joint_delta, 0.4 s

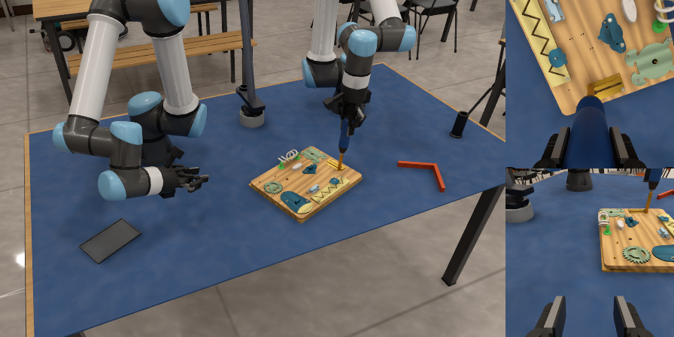R joints -36 11 121 69 59 15, 402 -349 133, -32 86 -39, 94 34 0, 40. L joints 20 -2 114 112 90 108, 434 142 201, -1 0 -100, -100 3 1, 32. Camera 1337 -579 925, -71 31 -63, 40 92 1

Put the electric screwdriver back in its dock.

L495483485470500495468
